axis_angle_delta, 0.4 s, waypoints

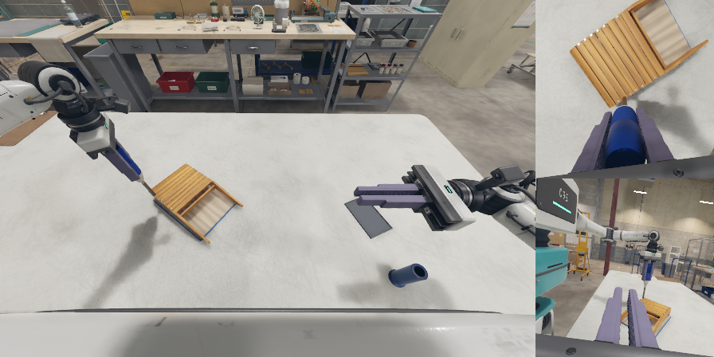R 340 -192 304, 0 100 0, 100 0 0, 10. L 492 406 199, -1 0 -100, -87 -49 1, 37. Base. Head 0 52. Camera 145 0 610, 62 0 -79, 0 -100 0

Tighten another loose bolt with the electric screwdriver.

right position: 0.0 0.0 0.0; rotation: -0.63 0.65 -0.42 0.1; gripper: 1.0
left position: -0.2 0.0 0.0; rotation: -0.52 -0.85 -0.04 0.6; gripper: 0.0
base: 0.0 0.0 0.0
head: 0.1 0.1
